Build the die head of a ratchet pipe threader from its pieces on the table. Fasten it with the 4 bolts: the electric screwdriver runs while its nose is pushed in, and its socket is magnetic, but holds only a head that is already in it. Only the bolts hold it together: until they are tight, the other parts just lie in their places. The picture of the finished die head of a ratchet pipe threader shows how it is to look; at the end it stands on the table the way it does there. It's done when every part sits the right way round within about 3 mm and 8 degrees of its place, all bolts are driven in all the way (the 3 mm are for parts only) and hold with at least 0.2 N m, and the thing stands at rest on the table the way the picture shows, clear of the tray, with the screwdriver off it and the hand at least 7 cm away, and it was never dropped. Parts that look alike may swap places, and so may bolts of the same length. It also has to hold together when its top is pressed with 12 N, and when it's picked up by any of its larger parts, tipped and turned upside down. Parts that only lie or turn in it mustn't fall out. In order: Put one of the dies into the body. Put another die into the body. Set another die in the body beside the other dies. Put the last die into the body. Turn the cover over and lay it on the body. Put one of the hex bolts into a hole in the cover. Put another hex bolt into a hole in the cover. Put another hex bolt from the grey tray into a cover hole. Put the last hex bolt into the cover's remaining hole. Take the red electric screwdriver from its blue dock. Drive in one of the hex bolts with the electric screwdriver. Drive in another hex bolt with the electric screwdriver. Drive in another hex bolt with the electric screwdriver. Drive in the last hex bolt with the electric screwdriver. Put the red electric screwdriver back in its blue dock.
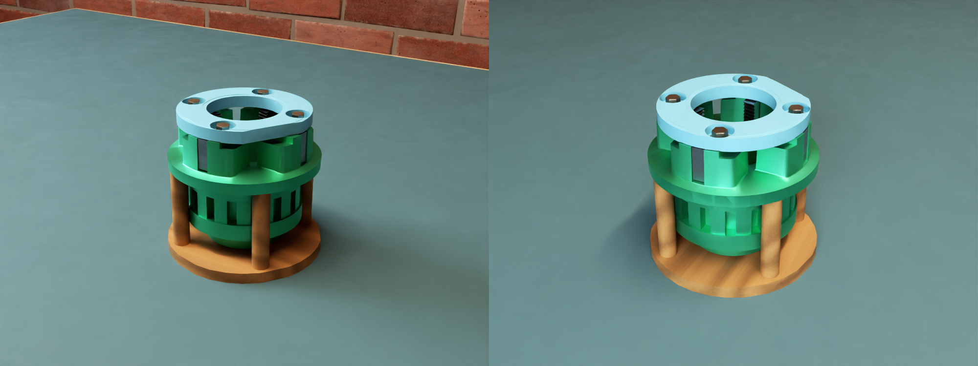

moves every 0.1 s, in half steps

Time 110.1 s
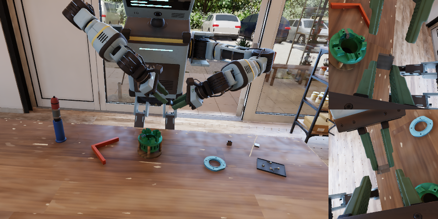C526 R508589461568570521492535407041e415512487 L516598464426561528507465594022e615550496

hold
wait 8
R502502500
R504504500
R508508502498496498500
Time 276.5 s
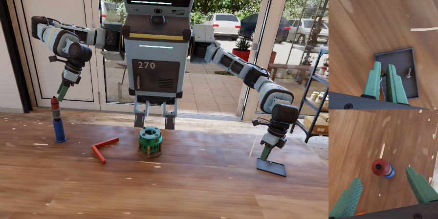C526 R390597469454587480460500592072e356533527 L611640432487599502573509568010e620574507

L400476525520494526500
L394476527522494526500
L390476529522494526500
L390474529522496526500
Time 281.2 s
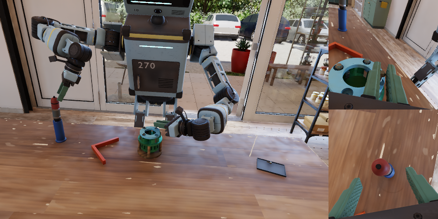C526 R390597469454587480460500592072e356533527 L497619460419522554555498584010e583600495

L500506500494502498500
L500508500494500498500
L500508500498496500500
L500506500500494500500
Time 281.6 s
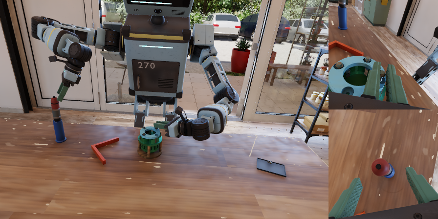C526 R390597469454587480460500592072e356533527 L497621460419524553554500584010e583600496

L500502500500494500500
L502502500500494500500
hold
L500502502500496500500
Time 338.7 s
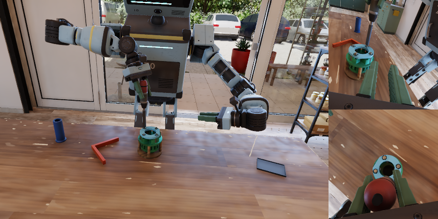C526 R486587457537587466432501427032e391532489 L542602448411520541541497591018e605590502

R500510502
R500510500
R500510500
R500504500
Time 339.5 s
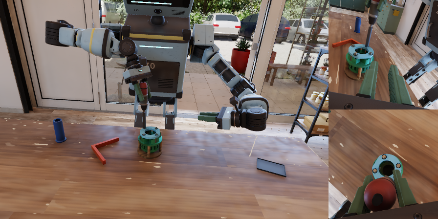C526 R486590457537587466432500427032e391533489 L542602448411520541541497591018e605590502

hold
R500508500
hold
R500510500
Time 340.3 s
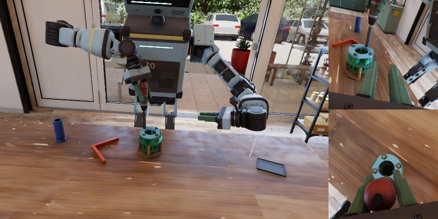C526 R486590457537587466432500427032e391534489 L542602448411520541541497591018e605590502

R500508500
R500510500
hold
hold
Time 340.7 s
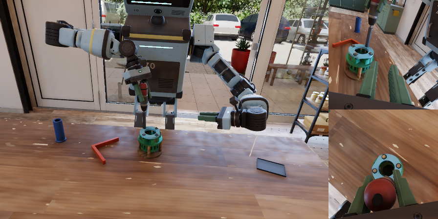C526 R486590457537587466432500427032e391534489 L542602449411520541541497591018e605590502

hold
hold
hold
R500510500
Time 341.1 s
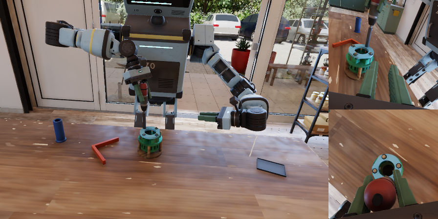C526 R486590457537587466432500427032e391534489 L542602448411520541541497591018e605590502

hold
R500508500
hold
R500508500
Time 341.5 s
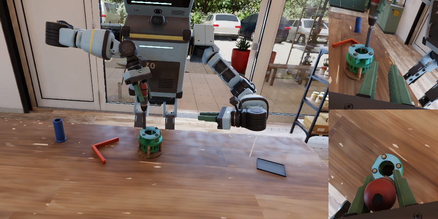C526 R486591457537587466432500427032e391534489 L542602448411520541541497591018e605590502

hold
R500510500
hold
hold
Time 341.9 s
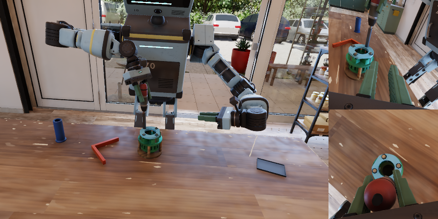C526 R486591457537587466432500427032e391534489 L542602448411520541541497591018e605590502

hold
hold
hold
R500510500
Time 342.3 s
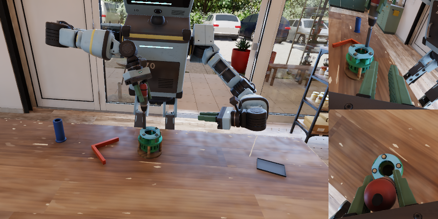C526 R486591457537587466432500427032e391534489 L542602448411520541541497591018e605590502

hold
R500508500
hold
R500508500
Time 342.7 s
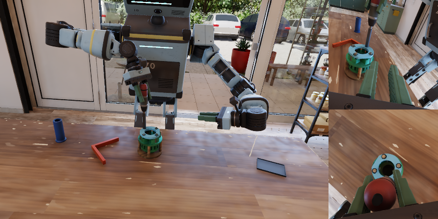C526 R486591457537587466432500427032e391534489 L542602448411520541541497591018e605590502

hold
hold
R500510500
hold
hold
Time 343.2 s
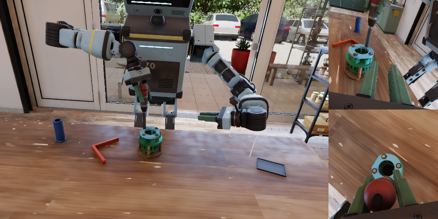C526 R486591457537587466432500427032e391534488 L542602449411520541541497591018e605590502

hold
hold
hold
hold
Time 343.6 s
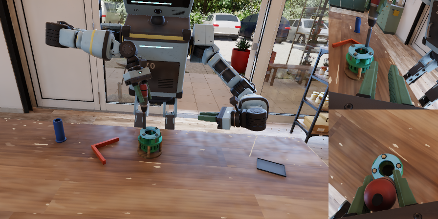C526 R486591457537587466432500427032e391534488 L542602448411520541541497591018e605590502

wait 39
R500506500
R500500500
R500492500
R502484498
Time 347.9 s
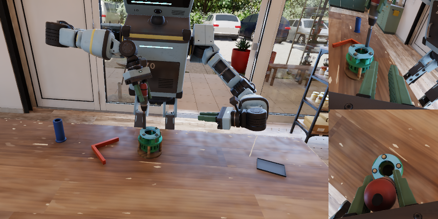C526 R486590457537587466432500427032e391534489 L542602448411520541541497591018e605590502

R508472494
R520466482
R534478468
R546488457
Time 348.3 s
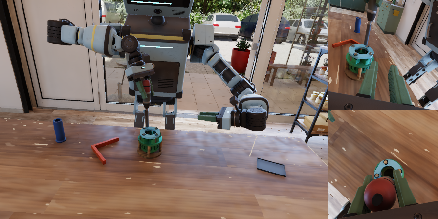C526 R489586455537587466432501427032e395532487 L542602448411520541541497591018e605590502

R551496453
R544502459
R530506474498500498500
R514506486
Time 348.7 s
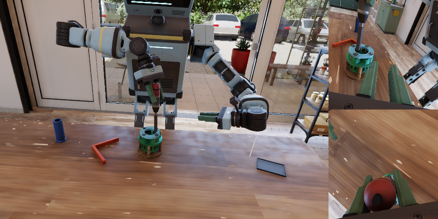C526 R500586445537587466432501427032e405533483 L542602448411520541541497591018e605590502

R504504494
L500500500
hold
hold
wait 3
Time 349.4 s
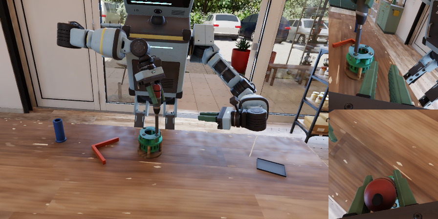C526 R500586444537586466432501427032e405533482 L542602448411520541541497591018e605590502

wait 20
R500500500
R500504500
R498508502
R498510502
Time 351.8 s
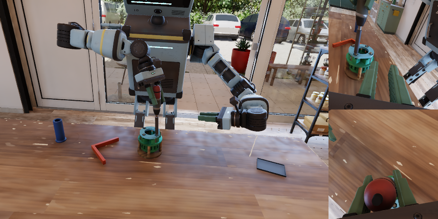C526 R500588444537586466432501427032e405534482 L542602448411520541541497591018e605590502

R500510500
R500510500
R500512500
hold
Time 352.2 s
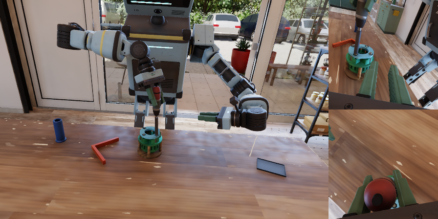C526 R500589444537586466432500427032e405535482 L542602448411520541541497591018e605590502

hold
R502508500
R502510500500500500500
R500510500
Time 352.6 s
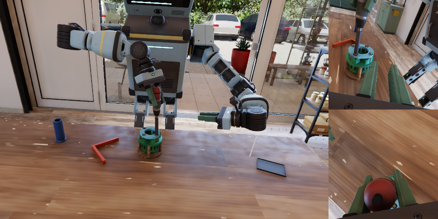C526 R500589444537586466432500427032e405535482 L542602448411520541541497591018e605590502

hold
hold
R500508500
hold
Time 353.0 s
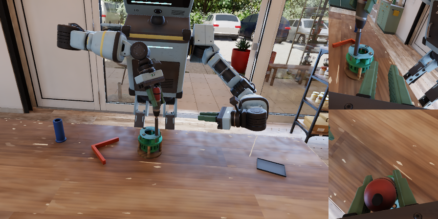C526 R500590444537586466432500427032e405535482 L542602448411520541541497591018e605590502

R500508500
R500508500
R500510500
hold
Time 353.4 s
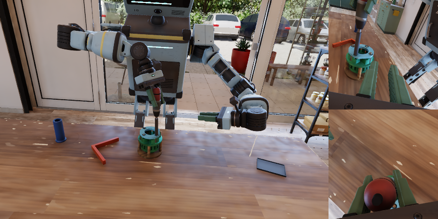C526 R500590444537586466432500427032e405535482 L542602448411520541541497591018e605590502

hold
hold
hold
R500510500
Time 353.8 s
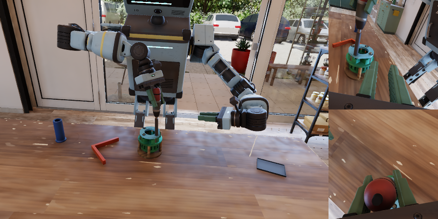C526 R500590444537586466432500427032e405535482 L542602448411520541541497591018e605590502

hold
hold
hold
R500510500
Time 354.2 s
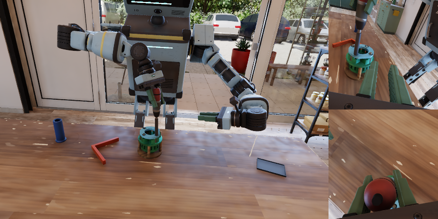C526 R500590444537586466432500427032e405535482 L542602448411520541541497591018e605590502

hold
hold
hold
hold
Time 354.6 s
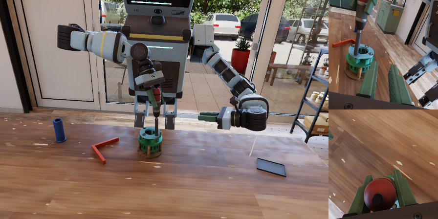C526 R500590444537586466432500427032e406536482 L542602448411520541541497591018e605590502

R498510500
hold
hold
R500510500
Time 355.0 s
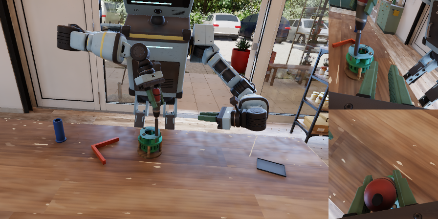C526 R500591444537586466432500427032e405536482 L542602448411520541541497591018e605590502

hold
hold
R500510500
hold
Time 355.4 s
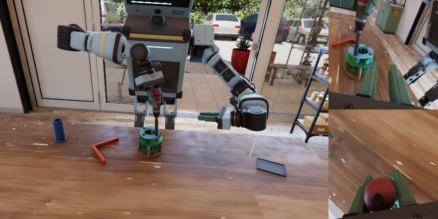C526 R500591444537586466432500427032e405536482 L542602448411520541541497591018e605590502

hold
hold
R500510500
hold
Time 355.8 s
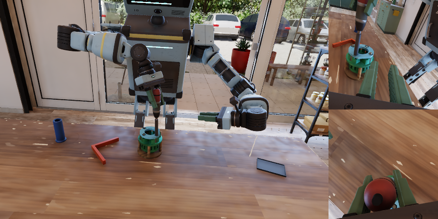C526 R500591444537586466432500427032e405536482 L542602448411520541541497591018e605590502

hold
R498510500
hold
hold
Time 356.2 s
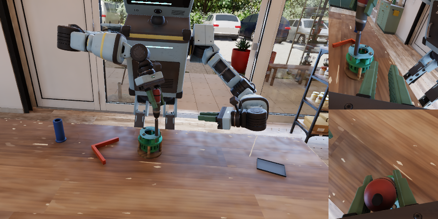C526 R500591444537586466433500426032e405536482 L542602448411520541541497591018e605590502

hold
R500510500
hold
hold
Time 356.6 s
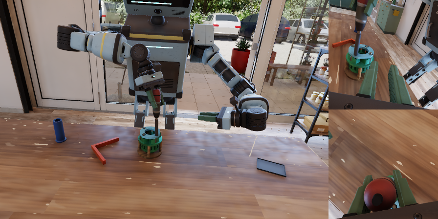C526 R500591444537586466432500427032e405536482 L542602448411520541541497591018e605590502

hold
hold
hold
Re498626492
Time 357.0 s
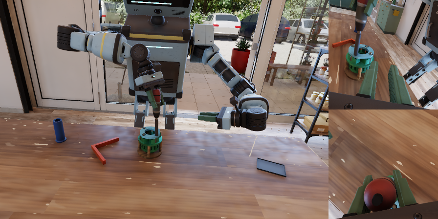C526 R500591445537586465432500426032e405536482 L542602448411520541541497591018e605590502

hold
hold
R496508498
R498504498
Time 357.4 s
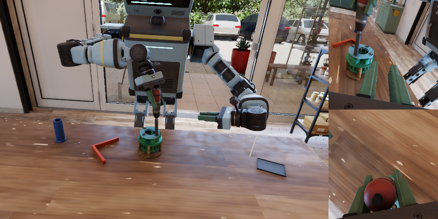C526 R500591444538586466432500426032e405551481 L542602448411520541541497591018e605591502

R500492500
R496482500
R486472500
R472466500
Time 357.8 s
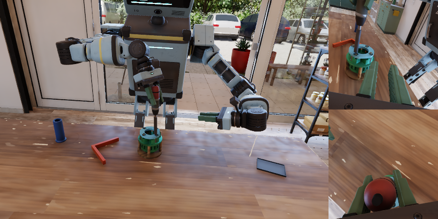C526 R498587444537586466432500427032e404550481 L542602448411520541541497591018e605591502

R454478499
R442490495
R450500495
R468506500
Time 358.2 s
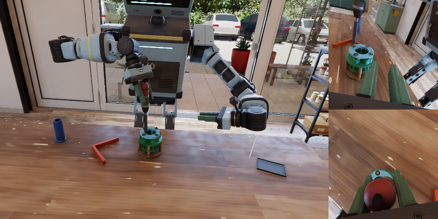C526 R488585444537586466432501427032e395549485 L542602448411520541541497591018e605591502

R486506502
R496504500
hold
hold
hold
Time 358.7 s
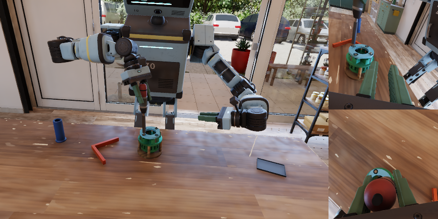C526 R487586444537586466432500427032e394550485 L542602448411520541541497591018e605591502

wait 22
R500502502
R500506502
R500510502
R500510502
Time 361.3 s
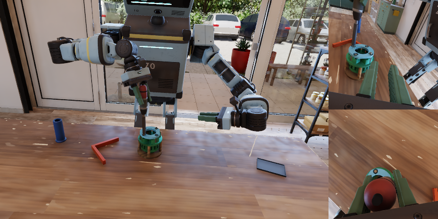C526 R487588444537586466432500427032e394550485 L542602448411520541541497591018e605591502

R500510502
R500510500
R500510500
hold
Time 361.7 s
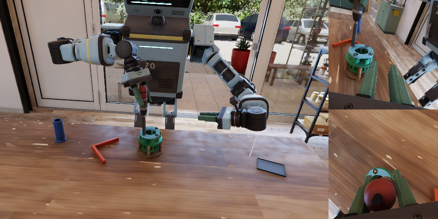C526 R487589444537586466432500427032e394551486 L542602448411520541541497591018e605591502

R500508500
R500510500
hold
hold
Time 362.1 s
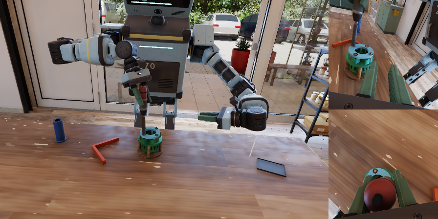C526 R487589444537586466432500427032e394551486 L542602449411520541541497591018e605591502

R500508500
hold
R500506500
R500508500
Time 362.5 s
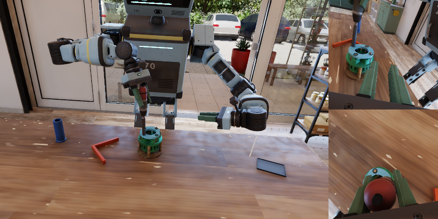C526 R487590444537586466432500427032e393551486 L542602448411520541541497591018e605591502

hold
R500508500
hold
R500508500
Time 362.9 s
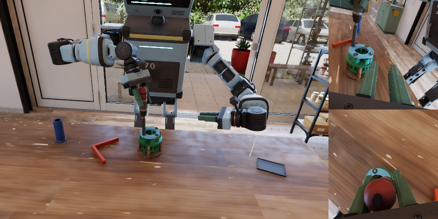C526 R487590444537586466432500427032e393552486 L542602448411520541541497591018e605591502

hold
R500508500
hold
R500508500
